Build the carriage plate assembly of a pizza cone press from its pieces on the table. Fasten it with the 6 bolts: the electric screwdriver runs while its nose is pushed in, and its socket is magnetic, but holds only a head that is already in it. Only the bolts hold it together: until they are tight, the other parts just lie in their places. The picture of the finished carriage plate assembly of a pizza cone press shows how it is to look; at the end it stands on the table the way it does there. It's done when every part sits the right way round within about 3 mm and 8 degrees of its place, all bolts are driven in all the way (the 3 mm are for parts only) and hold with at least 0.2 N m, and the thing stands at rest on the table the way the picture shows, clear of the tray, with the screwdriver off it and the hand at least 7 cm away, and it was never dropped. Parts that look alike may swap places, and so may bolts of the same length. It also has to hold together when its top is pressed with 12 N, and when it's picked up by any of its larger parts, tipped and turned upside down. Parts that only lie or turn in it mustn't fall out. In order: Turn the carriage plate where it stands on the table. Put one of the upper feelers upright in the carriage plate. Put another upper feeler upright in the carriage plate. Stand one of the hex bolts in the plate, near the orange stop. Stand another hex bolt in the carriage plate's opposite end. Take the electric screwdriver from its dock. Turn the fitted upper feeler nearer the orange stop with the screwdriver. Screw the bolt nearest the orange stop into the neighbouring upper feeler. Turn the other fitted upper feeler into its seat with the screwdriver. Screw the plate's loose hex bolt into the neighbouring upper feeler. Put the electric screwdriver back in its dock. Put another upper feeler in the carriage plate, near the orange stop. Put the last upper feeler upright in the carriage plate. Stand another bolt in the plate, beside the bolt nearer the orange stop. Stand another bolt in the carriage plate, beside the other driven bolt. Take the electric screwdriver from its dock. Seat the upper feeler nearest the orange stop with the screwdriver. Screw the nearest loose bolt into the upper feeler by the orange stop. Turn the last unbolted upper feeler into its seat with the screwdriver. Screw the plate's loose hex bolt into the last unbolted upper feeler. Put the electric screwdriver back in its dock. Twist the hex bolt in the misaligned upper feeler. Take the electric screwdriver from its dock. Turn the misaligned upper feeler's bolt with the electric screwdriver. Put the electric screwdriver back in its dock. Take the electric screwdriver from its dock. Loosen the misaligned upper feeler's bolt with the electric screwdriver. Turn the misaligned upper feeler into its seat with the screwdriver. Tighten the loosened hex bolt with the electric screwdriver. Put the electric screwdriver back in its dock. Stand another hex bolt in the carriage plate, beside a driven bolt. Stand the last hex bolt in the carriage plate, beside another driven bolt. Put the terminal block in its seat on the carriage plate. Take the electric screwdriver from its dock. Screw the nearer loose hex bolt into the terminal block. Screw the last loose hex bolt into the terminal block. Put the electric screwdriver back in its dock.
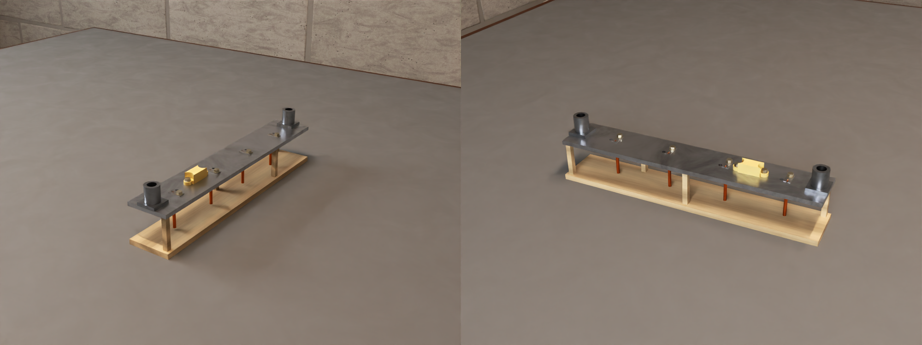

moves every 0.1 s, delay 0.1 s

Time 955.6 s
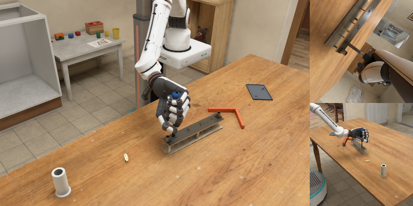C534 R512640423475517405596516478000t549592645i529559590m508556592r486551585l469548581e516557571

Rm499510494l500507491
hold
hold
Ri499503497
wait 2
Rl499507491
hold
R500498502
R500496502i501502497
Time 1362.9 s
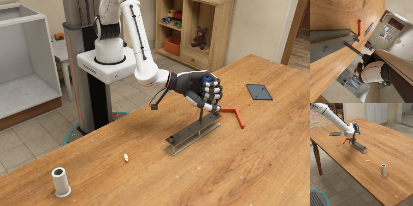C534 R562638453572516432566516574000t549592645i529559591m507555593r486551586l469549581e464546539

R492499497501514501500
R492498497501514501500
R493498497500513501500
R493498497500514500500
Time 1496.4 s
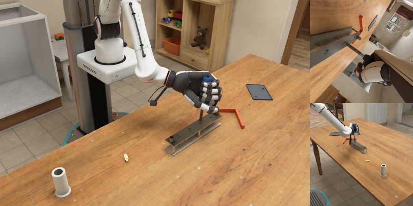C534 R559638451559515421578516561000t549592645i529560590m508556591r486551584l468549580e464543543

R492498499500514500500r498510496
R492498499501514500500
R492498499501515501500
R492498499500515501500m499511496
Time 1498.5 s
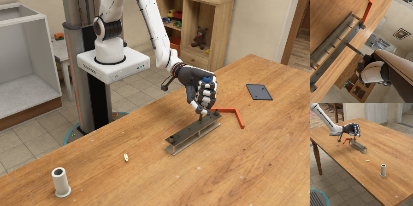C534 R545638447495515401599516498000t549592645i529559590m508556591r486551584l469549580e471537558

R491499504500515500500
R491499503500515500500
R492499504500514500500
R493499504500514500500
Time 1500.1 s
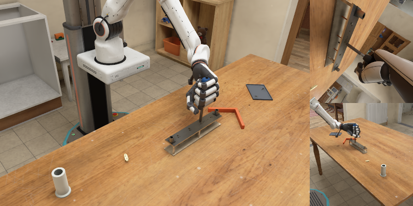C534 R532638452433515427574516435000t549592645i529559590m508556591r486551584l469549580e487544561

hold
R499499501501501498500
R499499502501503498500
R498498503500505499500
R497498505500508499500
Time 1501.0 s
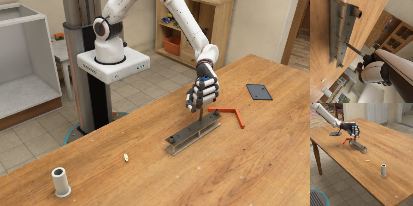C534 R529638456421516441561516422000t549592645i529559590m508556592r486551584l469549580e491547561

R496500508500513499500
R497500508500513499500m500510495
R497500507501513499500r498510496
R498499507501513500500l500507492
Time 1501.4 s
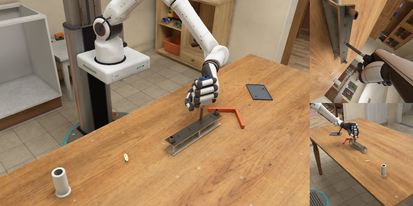C534 R527638460411516457545515412000t549592645i529559590m508556591r486551584l469549580e496552559

R498498507500513500500
R498498508500513500500
R498498507500513499500
R498499507500513499500
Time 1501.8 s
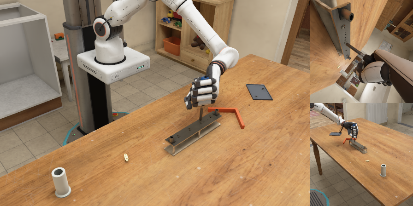C534 R526638464405516475528516405000t549592645i529559590m508556591r486551584l468549580e501558557

R498499506500513500500
R499499506500512500500
R499499505500510499500
R499498503500507499500m499511496
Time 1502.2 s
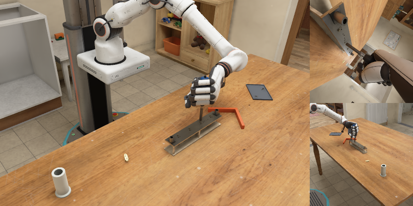C534 R525638467402516492510516402000t549592645i529559590m508556591r486551584l468549580e505565554

R499498502l500507491
hold
R499499500500501500500
hold
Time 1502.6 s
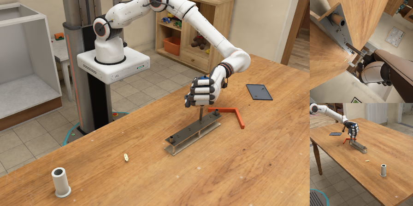C534 R525638468401516497506516401000t549592645i529559590m508556592r486551584l468549580e506568553

hold
hold
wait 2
R498498500499500498500
hold
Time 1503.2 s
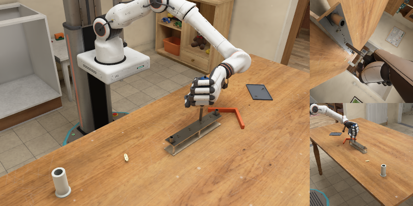C534 R525638468401516497505516401000t549592645i529559590m508556592r486551584l468549580e507569553

Rm500510495
Rr499511496
hold
hold
Ri500500495
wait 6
Ri499501496m499511496
hold
hold
hold
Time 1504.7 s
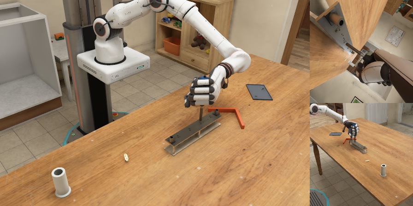C534 R525638468401517497505515401000t549592645i529559590m508556591r486551584l468549580e506568553

hold
R499499501i500501496
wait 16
R499500500500500500500
R499501501
R500501501499499500500m500510495
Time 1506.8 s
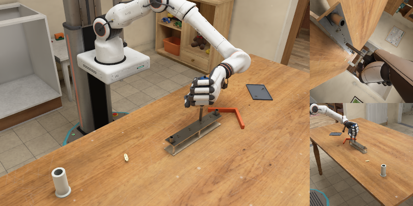C534 R525639468401516497505515401000t549592645i529559590m508556591r486551584l468549580e506569553

R500500501
R499500501
hold
hold
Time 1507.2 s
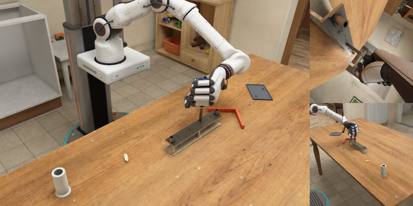C534 R525639468401515496506514401000t549592645i529559590m508556591r486551584l468549580e507569553

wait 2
R499499500500501499500
R498500500
hold
Rl501507490
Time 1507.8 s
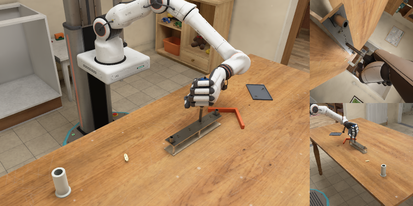C534 R525639468401515497505515401000t549592645i529559590m508556591r486551584l468549580e507570553

R499500500
Rm499511496
Rl500507491
Rr498511496
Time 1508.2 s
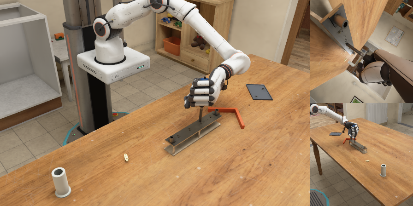C534 R525640468401516497505514401000t549592645i529559590m508556591r486551584l469549580e507569553

R499500501
hold
R499499501
hold
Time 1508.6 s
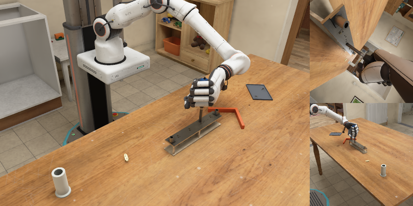C534 R525640469401516497505514401000t549592645i529559590m508556591r486551584l469549580e507570553

R498498500m500511496l500507492
Ri500501497
R498499499
R498500499
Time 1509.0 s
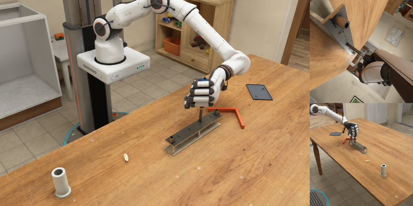C534 R525640469401515497505514401000t549592645i529559590m508556591r486551584l468549580e507570553

R498501500
hold
R499500500500499500500
R499500498500496500500
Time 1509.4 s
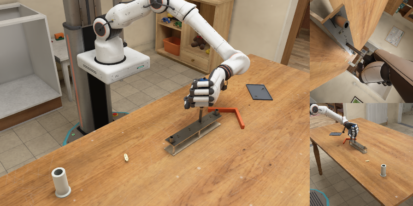C534 R525640468401516497506515401000t549592645i529559590m508556591r486551584l468549580e507569553

R499500497500494500500i500501496
R498499496499493500500
R499499496499493500500
R499499496500493500500m499511496
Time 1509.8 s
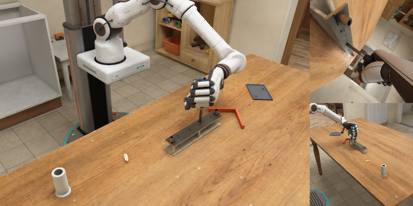C534 R525640467402516489513514402000t549592645i529559590m508556591r486551584l468549580e505566554

R499499496500493500500
R499499497499493500500
R499499498499495500500
hold
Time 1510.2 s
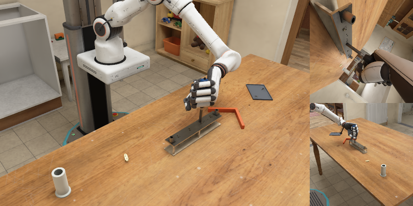C534 R525640464404516477525514404000t549592645i529559590m508556592r486551584l468549580e503562556

hold
Ri499501496
hold
hold
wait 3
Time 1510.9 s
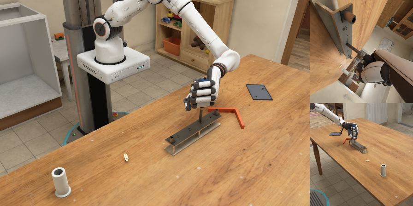C534 R525640464404516477526514404000t549592645i529560590m508556592r486551584l468549580e503561556

hold
Rm500510495
Ri500501496
Rr499511496
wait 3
R499499498500498499500
R499499494501491499500
R500498491500485499500
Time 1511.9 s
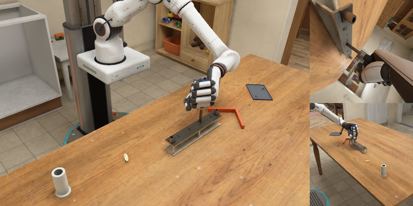C534 R525640464404516475527514405000t549592645i529559590m508556591r486551584l468549580e502560556

R501498491500484499500
R501499491500484499500
R501499491500483499500
R502499492500483498500
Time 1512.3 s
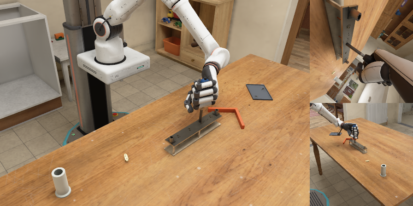C534 R527640459412516454548515414000t549592645i529559590m508556591r486551584l468549580e497553559

R503499492500483498500
R503499492500483499500
R504499492500483499500m499511496
R504499493500483499500
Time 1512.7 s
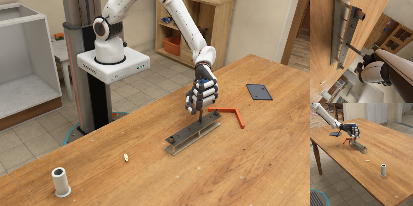C534 R530640454427516434568515428000t549592645i529559590m508556591r486551585l468549580e490546561

R504499493500483499500
R505499493500483499500
R505499494500483499500
R506499494500483499500r498510495
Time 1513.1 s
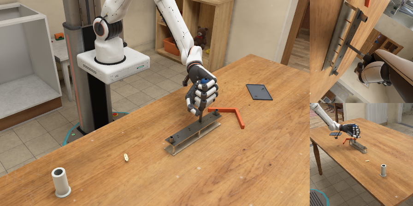C534 R534640451446515417584515448000t549592645i529559590m508556591r486551585l468549580e484542561

R506499494501483499500
R507499495501482499500
R507499496500483499500
R507499496500483499500
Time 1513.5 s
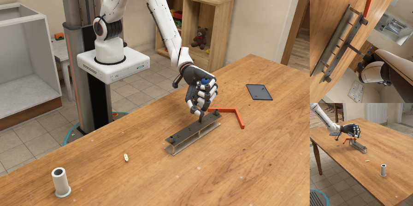C534 R539640448468515406594515471000t549592645i529559590m508556591r486551584l468549580e478539560

R508499497501482499500
R508499497501483499500
R508499498501483499500i500500496
R507499499501485499500
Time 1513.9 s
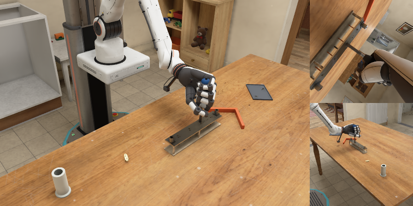C534 R544640447493515401599515495000t549592645i529559590m508556591r486551584l468549580e473538557

R503499499
Rr499511496
R499499500500499500500
hold
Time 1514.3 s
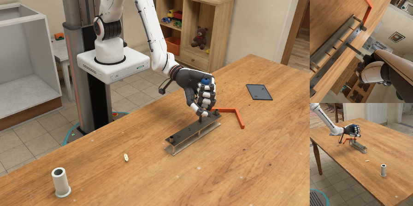C534 R547640447505516401599514508000t549592645i529559590m508556591r486551584l468549580e470538555

hold
R500499501500499500500
R504499501500492500500
R509499501501486500500i500501496
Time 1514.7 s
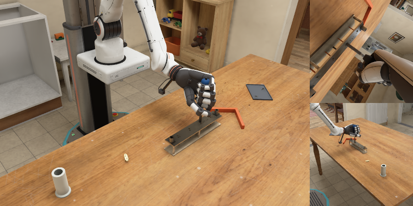C534 R547640447506516401599514509000t549592645i529559590m508556591r486551585l468549580e470538555

R510499501501483500500l501507492
R509499501501482499500
R509499502501482499500
R509499503501482499500
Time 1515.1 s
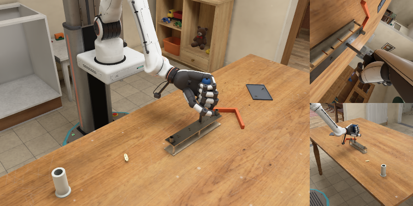C534 R552640448529516406594515532000t549592645i529559590m508556591r486551585l469549580e467539550

R509499503501483499500
R509499504501483500500l500507491
R509499505500482500500
R508499505501482499500m500510495
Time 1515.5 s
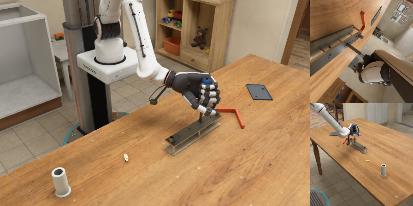C534 R557640450553516417582515555000t549592645i530559590m508556591r486551585l469549580e465543544

R507499505501483499500
R508499506500483500500
R507499507500483500500i499501496
R507499507501482500500
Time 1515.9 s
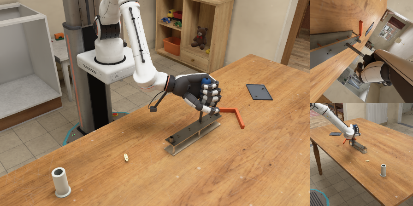C534 R562640453573515434565515575000t549592645i530559590m508556591r486551585l469549580e464548537

R506499507501482499500
R505498508500483499500r498510495
R505499508500483500500
R505499509500483500500
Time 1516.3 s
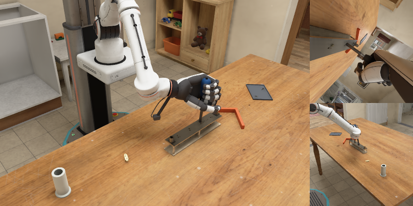C534 R565640458588515456542514589000t549592645i529559590m508556591r486551585l469549580e465556529

R504499509500483500500
R504499510500482500500m499511496
R504499510500482500500
R503499510500483500500i500501496
